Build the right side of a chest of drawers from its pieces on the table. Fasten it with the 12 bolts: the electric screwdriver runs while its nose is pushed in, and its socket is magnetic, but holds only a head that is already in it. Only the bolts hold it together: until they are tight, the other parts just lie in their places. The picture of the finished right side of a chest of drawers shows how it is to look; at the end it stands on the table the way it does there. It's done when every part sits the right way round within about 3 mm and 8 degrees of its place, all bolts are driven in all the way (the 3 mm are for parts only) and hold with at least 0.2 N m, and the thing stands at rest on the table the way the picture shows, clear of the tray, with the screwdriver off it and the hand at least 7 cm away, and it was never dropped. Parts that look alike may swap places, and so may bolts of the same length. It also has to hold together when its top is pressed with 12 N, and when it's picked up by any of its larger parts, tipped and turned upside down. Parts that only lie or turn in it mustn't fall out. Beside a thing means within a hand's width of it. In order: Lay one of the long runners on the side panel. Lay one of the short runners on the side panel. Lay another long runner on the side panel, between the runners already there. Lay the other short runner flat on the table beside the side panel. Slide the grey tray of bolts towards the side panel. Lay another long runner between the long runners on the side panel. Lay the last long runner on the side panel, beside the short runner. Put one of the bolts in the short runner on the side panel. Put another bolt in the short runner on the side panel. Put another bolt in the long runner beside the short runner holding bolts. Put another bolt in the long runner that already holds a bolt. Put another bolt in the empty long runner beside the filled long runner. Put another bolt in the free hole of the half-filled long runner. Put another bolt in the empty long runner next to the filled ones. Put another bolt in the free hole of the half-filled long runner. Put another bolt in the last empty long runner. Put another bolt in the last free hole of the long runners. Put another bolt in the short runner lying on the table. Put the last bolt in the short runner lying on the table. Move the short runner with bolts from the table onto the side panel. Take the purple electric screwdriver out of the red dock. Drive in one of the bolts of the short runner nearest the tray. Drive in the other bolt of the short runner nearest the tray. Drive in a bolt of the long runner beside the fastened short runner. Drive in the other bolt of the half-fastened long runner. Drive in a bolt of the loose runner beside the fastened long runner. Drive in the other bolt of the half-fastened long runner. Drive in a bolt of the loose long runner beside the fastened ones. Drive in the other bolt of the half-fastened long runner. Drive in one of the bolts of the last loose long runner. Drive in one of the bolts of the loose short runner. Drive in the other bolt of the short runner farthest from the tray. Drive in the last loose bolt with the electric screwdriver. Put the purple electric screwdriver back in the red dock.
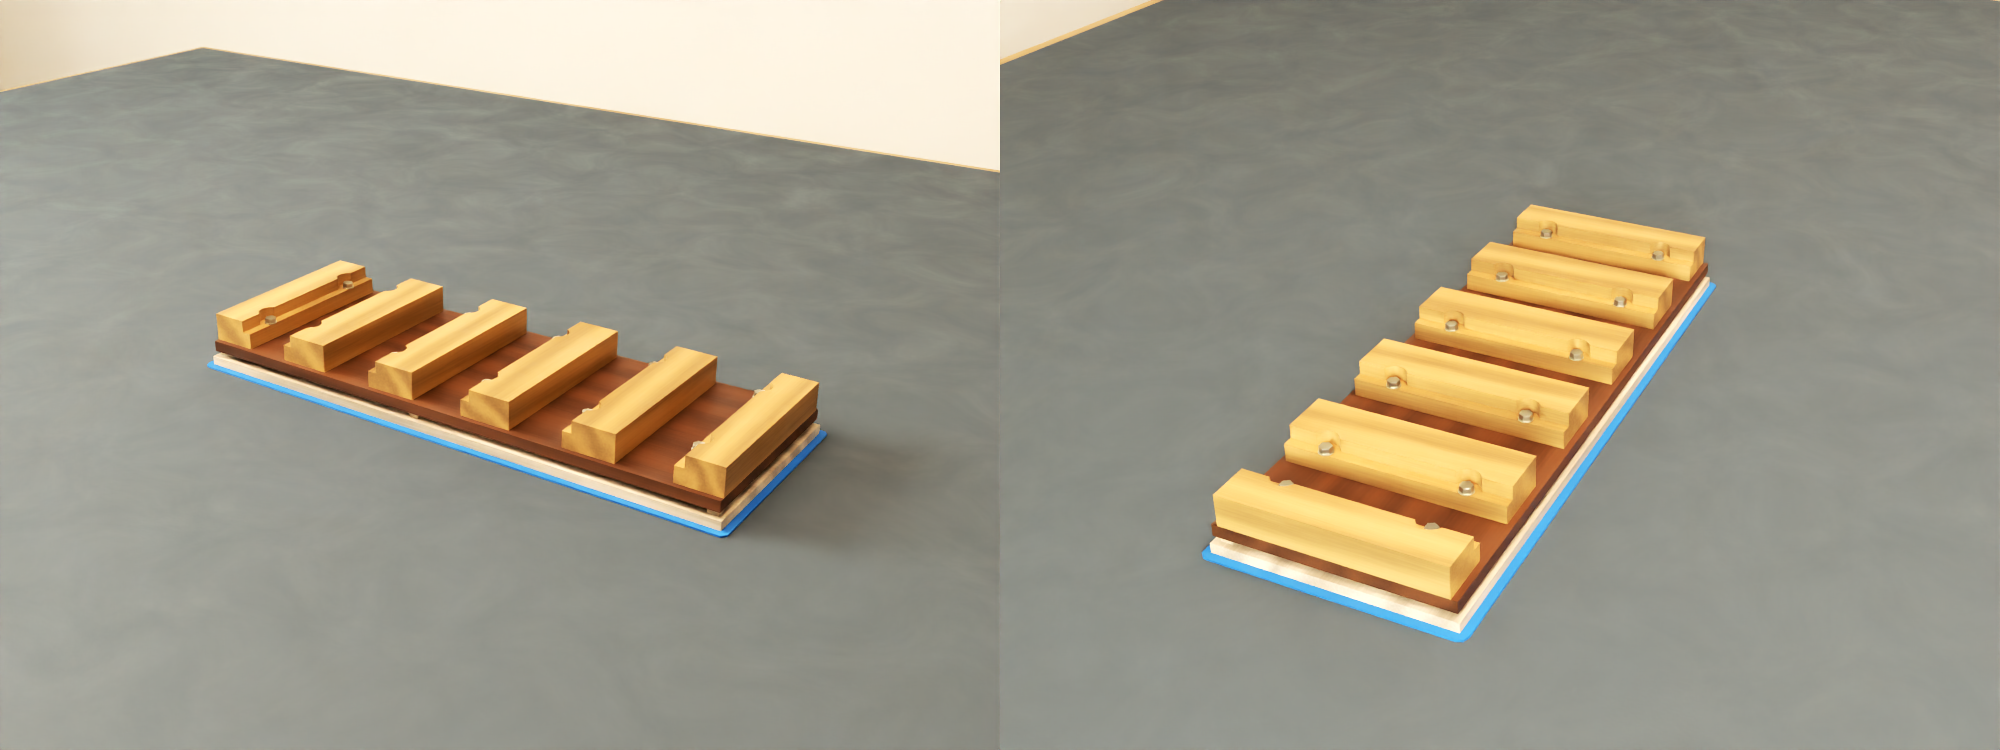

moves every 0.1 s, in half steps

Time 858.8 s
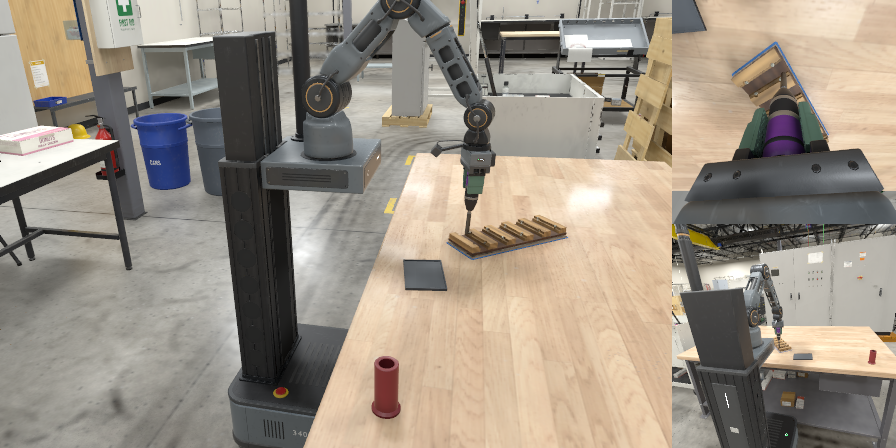C522 R589615585499600503497497600036e543496601

R504506495
hold
hold
R502508494
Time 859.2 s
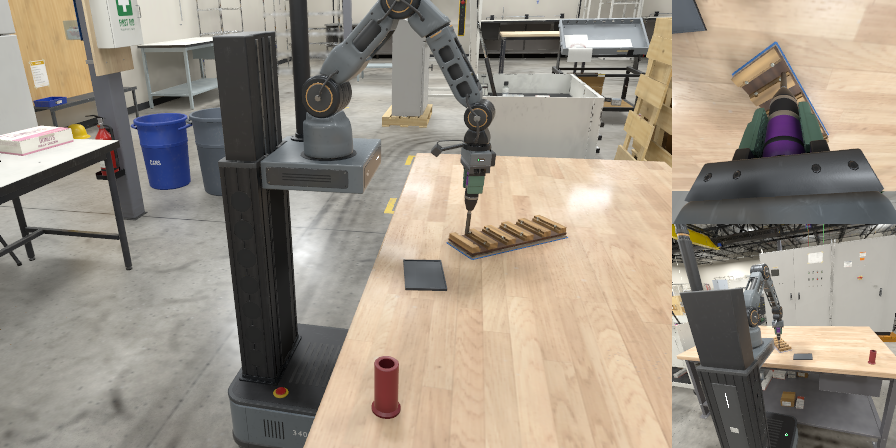C522 R589615585499600503497497600036e543496601

hold
hold
R504506495
hold
